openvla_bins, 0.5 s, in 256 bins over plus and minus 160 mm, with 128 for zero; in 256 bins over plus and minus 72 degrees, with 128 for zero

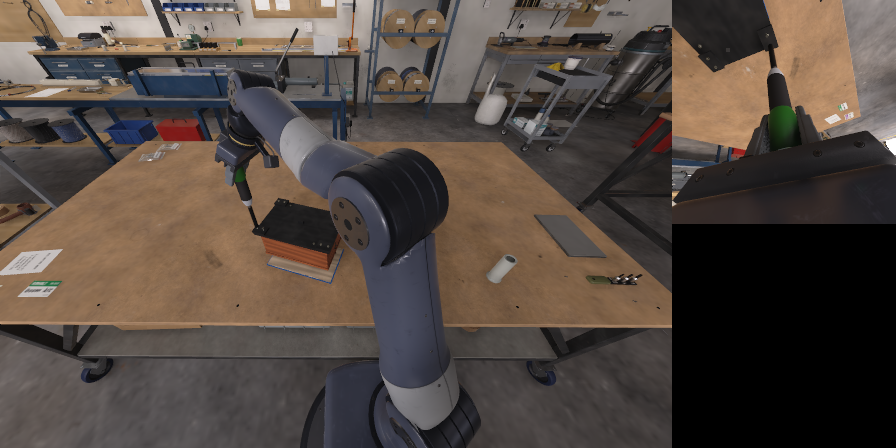R -254 -122 567, -47 49 73, -34 67 -67, 35. Base. Head 0 45. Camera 698, 0 -70 -71

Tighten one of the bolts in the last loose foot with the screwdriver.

128 129 129 128 128 128 1 128 128 128 128 128
